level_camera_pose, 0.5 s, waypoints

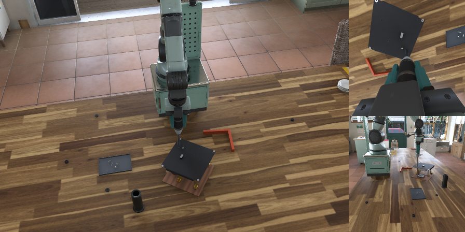R -13 956 934, 0 100 0, -100 0 -6, 37. Camera 1213, -2 70 71, 100 3 0
R497739483500600500400500494037

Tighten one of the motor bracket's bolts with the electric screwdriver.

R497740483500600500400500494000
